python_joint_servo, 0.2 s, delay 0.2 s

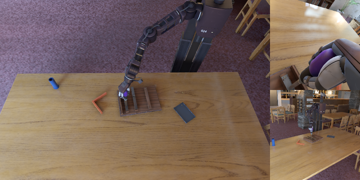R joints 67 52 -84 45 68 -37 47, 615 -477 181, 11 12 -99, 78 -62 1, 22, tips 13 22 104, 20 55 105, 5 58 105, -8 36 47, -18 35 43. Torso joints 765. Base. Camera 1162 -314 1180, -52 -9 -85, -21 98 2
arm.servo_j([1.174, 0.900, -1.458, 0.784, 1.179, -0.645, 0.823])
arm.gripper.move(0.022)
arm.move_thumb(0.013, 0.022, 0.104)
arm.move_index(0.020, 0.055, 0.105)
arm.move_middle(0.005, 0.058, 0.105)
arm.move_ring(-0.008, 0.036, 0.047)
arm.move_little(-0.018, 0.035, 0.043)
torso.move(0.765)
base.move(0.000, 0.000, 0.000)

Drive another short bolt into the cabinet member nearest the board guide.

arm.servo_j([1.172, 0.897, -1.459, 0.778, 1.178, -0.641, 0.822])
arm.gripper.move(0.008)
arm.move_thumb(0.013, 0.039, 0.099)
arm.move_index(0.019, 0.051, 0.103)
arm.move_middle(0.005, 0.049, 0.102)
arm.move_ring(-0.008, 0.035, 0.047)
arm.move_little(-0.018, 0.036, 0.043)
